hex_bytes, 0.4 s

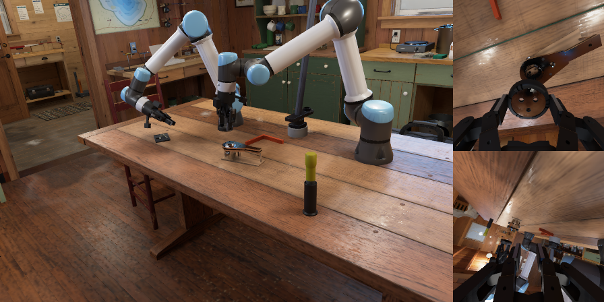R -324 517 1685, 78 45 -42, 30 31 90, 26. L -42 476 1454, -11 99 4, 45 8 -89, 65. Camera 641, -3 38 92, 100 8 0

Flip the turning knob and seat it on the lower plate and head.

93FA94568992B44C4DC368B187293E77F93F7F96AA
